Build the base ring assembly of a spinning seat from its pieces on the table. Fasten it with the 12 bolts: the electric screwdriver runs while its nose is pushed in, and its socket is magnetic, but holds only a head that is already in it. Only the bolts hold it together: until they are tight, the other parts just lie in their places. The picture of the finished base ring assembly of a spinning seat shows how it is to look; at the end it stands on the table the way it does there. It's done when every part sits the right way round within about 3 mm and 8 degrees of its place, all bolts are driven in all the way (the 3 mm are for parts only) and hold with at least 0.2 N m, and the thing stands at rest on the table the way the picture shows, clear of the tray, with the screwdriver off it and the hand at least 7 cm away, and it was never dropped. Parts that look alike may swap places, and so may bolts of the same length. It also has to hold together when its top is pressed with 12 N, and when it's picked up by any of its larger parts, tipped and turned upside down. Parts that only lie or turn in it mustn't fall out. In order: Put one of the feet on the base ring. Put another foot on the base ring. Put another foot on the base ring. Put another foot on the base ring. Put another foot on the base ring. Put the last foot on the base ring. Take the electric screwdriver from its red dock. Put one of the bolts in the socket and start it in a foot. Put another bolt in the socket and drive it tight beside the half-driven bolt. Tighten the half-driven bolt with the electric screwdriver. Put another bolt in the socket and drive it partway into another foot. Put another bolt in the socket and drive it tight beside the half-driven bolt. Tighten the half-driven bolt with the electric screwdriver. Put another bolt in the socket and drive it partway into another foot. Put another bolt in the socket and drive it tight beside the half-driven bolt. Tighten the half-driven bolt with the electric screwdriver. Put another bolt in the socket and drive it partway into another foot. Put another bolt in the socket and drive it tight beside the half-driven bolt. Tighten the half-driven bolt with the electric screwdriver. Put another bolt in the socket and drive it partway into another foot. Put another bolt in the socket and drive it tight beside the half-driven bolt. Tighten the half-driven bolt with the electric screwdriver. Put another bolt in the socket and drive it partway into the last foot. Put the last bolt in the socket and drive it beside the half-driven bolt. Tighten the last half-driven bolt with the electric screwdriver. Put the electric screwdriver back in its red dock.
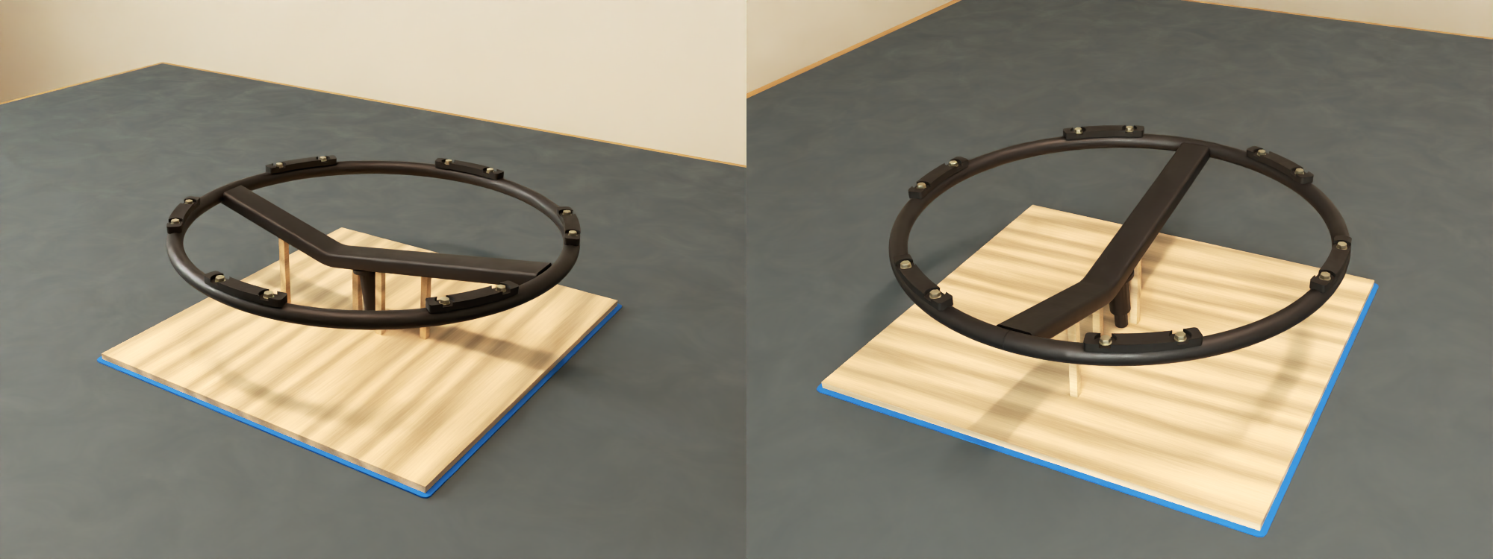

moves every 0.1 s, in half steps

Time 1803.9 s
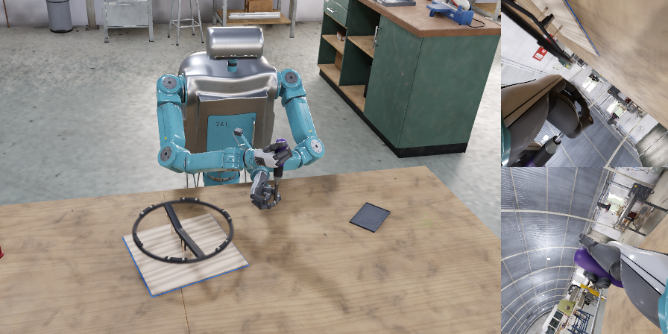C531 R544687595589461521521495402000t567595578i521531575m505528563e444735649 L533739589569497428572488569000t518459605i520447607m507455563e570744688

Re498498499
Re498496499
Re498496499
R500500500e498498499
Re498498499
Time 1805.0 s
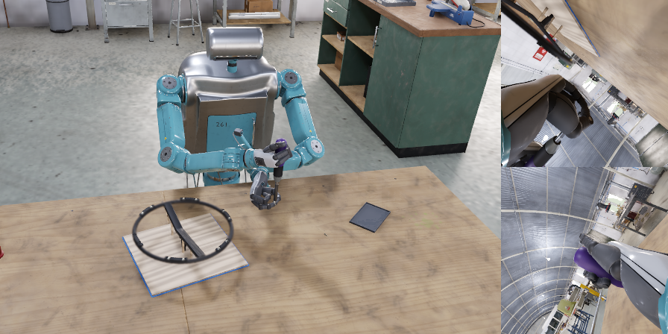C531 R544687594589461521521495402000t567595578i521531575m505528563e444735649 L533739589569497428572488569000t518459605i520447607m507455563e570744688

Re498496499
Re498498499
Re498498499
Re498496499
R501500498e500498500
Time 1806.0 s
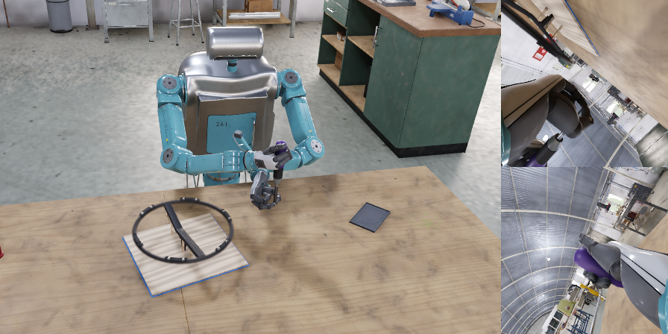C531 R545689594589461521521495402000t567595578i521531575m505528563e446737651 L533739589569497428572488569000t519459606i520446607m507455563e570744688

R504516502
R501514503
R501508503 Li500504498
R500500500 Lt499498499
R497492501e496494498
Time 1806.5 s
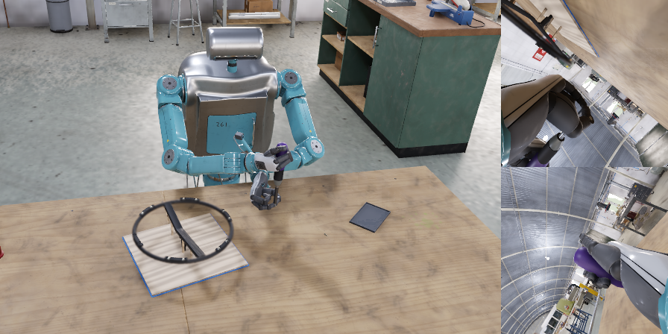C531 R545690594590462521521495402000t567595578i521531575m505528563e447738651 L533740589569496428572488569000t519459606i519446607m507455563e570744688

R496486500e493492496
R496486503e494492494
R497486501e494492494
R497484501e493490492
R499484502e491488491
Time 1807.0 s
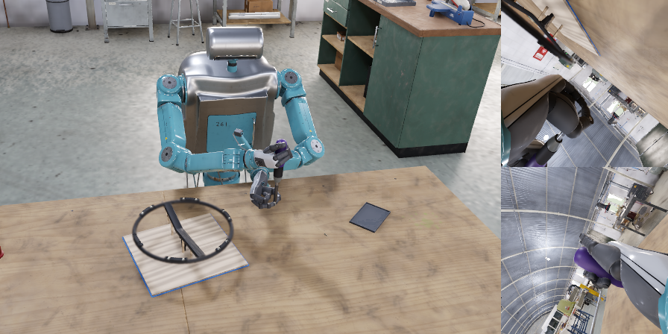C531 R544687594590461521521495402000t567595578i521531575m505528563e445735649 L533738589569496428572488569000t519459606i519447607m507455563e570744688

R499488502e493488492
Re497492496
Re498496499
Re498498499
Re499498497 L500502500
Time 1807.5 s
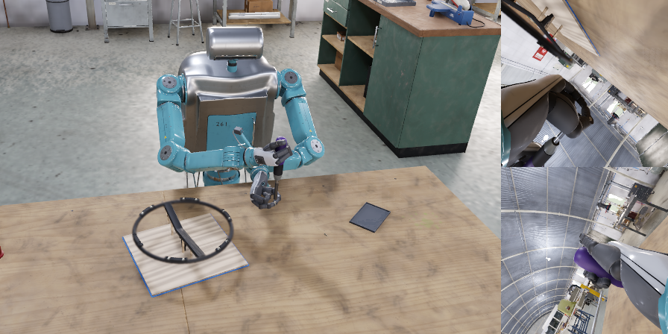C531 R544685594589461521521495402000t567595578i521531575m505528563e444734649 L533739589569496428572488569000t519459606i519447607m507455563e570744688

Re499498497
Re499496497
Re498496499
Re498496499
Re498498499
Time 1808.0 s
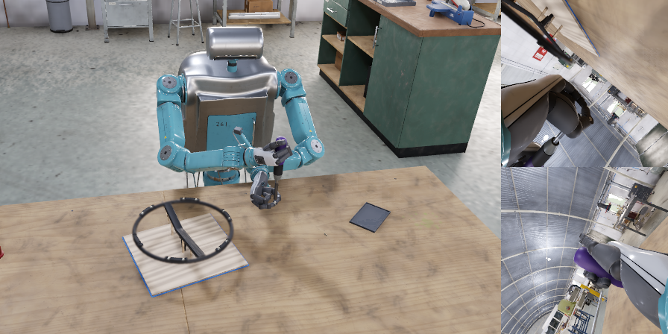C531 R544685594589461521521495402000t567595578i521531575m505528563e444734649 L533739589569496428572488569000t519459606i519447607m507455563e570744688

Re499498497
Re499496497
Re499496497
Re498496499
Re498498499
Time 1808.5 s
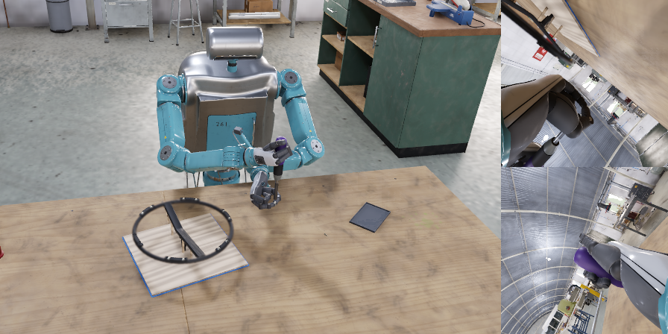C531 R544685594589461521521495402000t567595578i521531575m505528563e444734649 L533739589569497428572488569000t519459606i519447607m507455563e570744688

R503500499e500498500 L502500501500508500500
R503502499e502500501 L502500501498522499500
R503502499e500500500 L504500502498532499500
Re498500499 L502500501498536499500
R500500500e498498499 L502498501498536499500
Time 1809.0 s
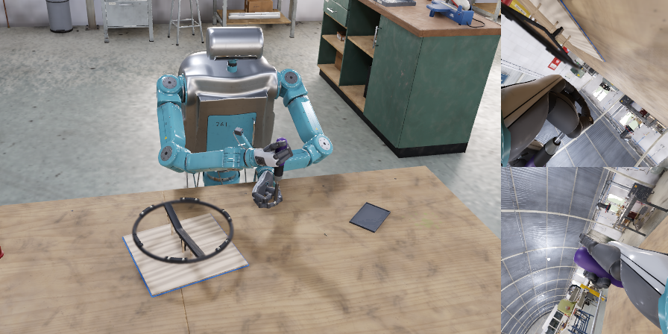C531 R545686594589461521521495402000t567595578i521531575m505528563e445734649 L533739589553495415584488553000t519459606i519447607m507455563e580743691

Re500498500 L502498501498536499500
R500500500e500500500 L502498501496536498500
R502502501e500500500 L503500499496536498500
Re500500500 L503502499498528499500t499498499i501504497
Re498498499 L502500501
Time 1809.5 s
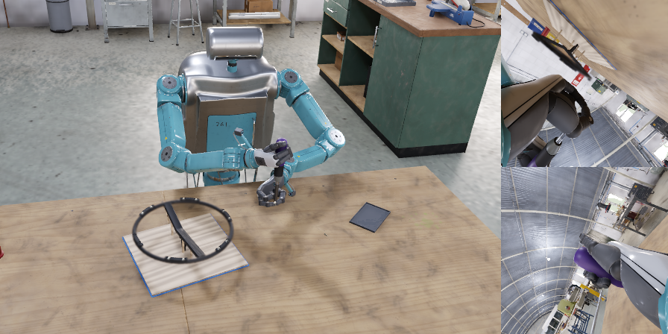C531 R545686594589461521521495402000t567595578i521531575m505528563e445735649 L532739589525493403596488525000t518459606i519447607m507455563e591737695

Re498498499
Re498496499
Re498496499
R500500500e498498499
Re498498499
